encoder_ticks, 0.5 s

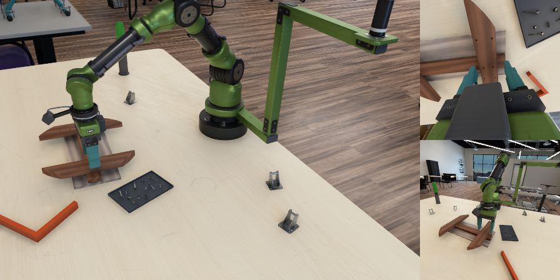R joints -27 39 -25 90 2 64 159, 466 77 66, 1 0 -100, 1 100 0, 62. Camera 602 977 674, -42 -74 -54, -88 47 3
1739,2492,1763,3076,2066,2778,3862,62

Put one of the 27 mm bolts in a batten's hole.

1726,2412,1860,3133,1972,2773,3547,13
